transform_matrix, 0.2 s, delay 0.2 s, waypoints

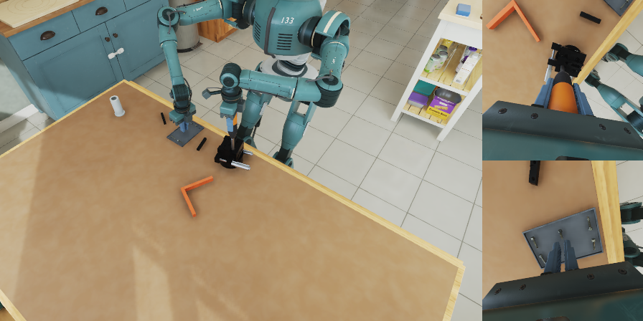R 486 -194 34, -1 -10 -99, -100 8 0, 8. L 490 89 228, 0 0 -100, -94 -35 0, 35. Base. Camera 1122 616 1019, -50 -39 -77, -61 79 0
right matrix: -0.077 -0.997 -0.008 0.486 -0.992 0.077 -0.102 -0.194 0.102 0.000 -0.995 0.034; gripper: 0.008
left matrix: 0.350 -0.937 0.003 0.490 -0.937 -0.350 0.003 0.089 -0.002 -0.004 -1.000 0.228; gripper: 0.035
base: 0.000 0.000 0.000

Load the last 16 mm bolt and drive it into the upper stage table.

right matrix: -0.065 -0.998 0.000 0.485 -0.993 0.065 -0.095 -0.194 0.095 -0.006 -0.995 0.033; gripper: 0.009
left matrix: 0.350 -0.937 0.002 0.490 -0.937 -0.350 -0.002 0.090 0.003 -0.001 -1.000 0.222; gripper: 0.026
base: 0.000 0.000 0.001
